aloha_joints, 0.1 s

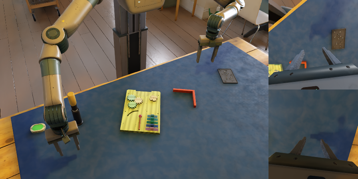R joints 59 57 -81 44 -89 66 -9, 590 -686 827, -1 1 -100, -9 -100 -1, 66. L joints 41 51 -64 129 58 -97 44, 426 248 908, 0 0 -100, 43 90 0, 82. Torso joints 843. Base. Camera 1210 -671 1736, -64 34 -69, 47 88 0
[0.715, 0.884, -1.110, 2.247, 1.015, -1.690, 0.763, 0.64, 1.027, 0.991, -1.420, 0.768, -1.547, 1.155, -0.160, 0.51, 0.843, 0.000, 0.000, 0.000]

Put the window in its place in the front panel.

[0.714, 0.884, -1.110, 2.247, 1.015, -1.690, 0.763, 0.64, 1.004, 1.059, -1.447, 0.779, -1.492, 1.116, 0.108, 0.51, 0.843, 0.000, 0.000, 0.000]
